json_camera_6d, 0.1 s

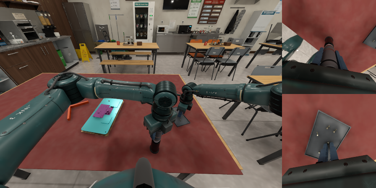R 262 138 632, 1 79 62, 57 -51 65, 8. L 68 166 392, 0 79 61, 88 -29 38, 36. Base. Camera 514, 0 -79 -61
{"right": {"position": [0.262, 0.138, 0.632], "rotation": [-0.823, -0.345, 0.451, 0.568, -0.510, 0.646], "gripper": 0.008}, "left": {"position": [0.068, 0.166, 0.392], "rotation": [-0.482, -0.535, 0.694, 0.876, -0.294, 0.382], "gripper": 0.036}, "base": [0.000, 0.000, 0.000]}

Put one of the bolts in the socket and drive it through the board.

{"right": {"position": [0.263, 0.140, 0.633], "rotation": [-0.823, -0.346, 0.451, 0.568, -0.510, 0.645], "gripper": 0.009}, "left": {"position": [0.068, 0.166, 0.393], "rotation": [-0.482, -0.535, 0.694, 0.876, -0.294, 0.381], "gripper": 0.000}, "base": [0.000, 0.000, 0.000]}
